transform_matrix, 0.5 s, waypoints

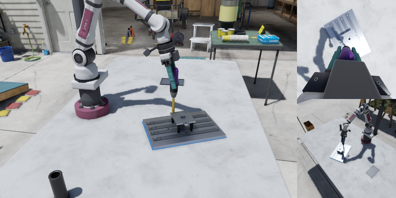R 424 -69 966, 26 -4 -96, -16 -99 -1, 33. Camera 501 -946 1355, -19 87 -46, 98 20 -3
matrix: 0.951 -0.159 0.265 0.424 -0.155 -0.987 -0.036 -0.069 0.267 -0.007 -0.964 0.966; gripper: 0.033

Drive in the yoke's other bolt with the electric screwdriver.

matrix: 0.952 -0.159 0.263 0.423 -0.153 -0.987 -0.043 -0.069 0.267 0.001 -0.964 0.961; gripper: 0.023
